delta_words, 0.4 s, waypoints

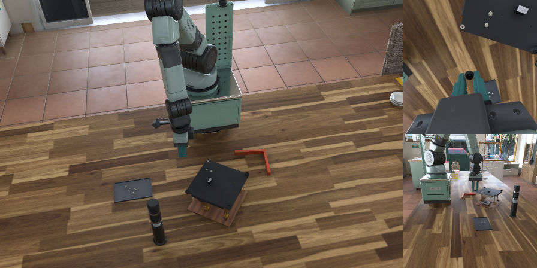R -102 1052 983, 0 100 0, 0 0 -100, 18. Camera 1213, -2 70 71, 100 3 0

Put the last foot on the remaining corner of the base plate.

R right 81 down 5 near 5 ccw 19 close 3
